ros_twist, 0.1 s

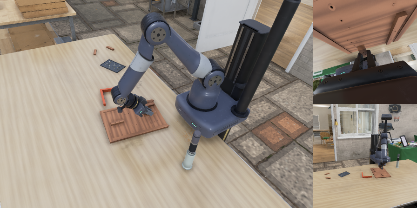R 308 -111 820, -70 11 -71, -15 -99 -1, 14. Base. Camera 780 566 1641, -44 -59 -68, -84 54 8

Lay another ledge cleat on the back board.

twist: {linear: {x: -0.003, y: -0.003, z: -0.013}, angular: {x: -0.03, y: -0.03, z: -0.02}}
gripper: {position: 0.000}
cmd_vel: {linear: {x: 0.000, y: 0.000}, angular: {z: 0.00}}
